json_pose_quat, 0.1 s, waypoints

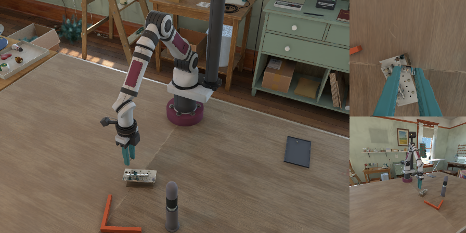R 409 -26 857, 3 -2 -100, -100 1 -3, 23. Camera 989 457 1718, -66 -34 -67, -45 89 -1
{"arm": {"position": [0.409, -0.026, 0.857], "rotation": [0.002, -0.703, 0.711, -0.018], "gripper": 0.023}}

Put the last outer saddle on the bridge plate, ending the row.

{"arm": {"position": [0.415, 0.057, 0.843], "rotation": [0.008, -0.822, 0.569, -0.009], "gripper": 0.015}}
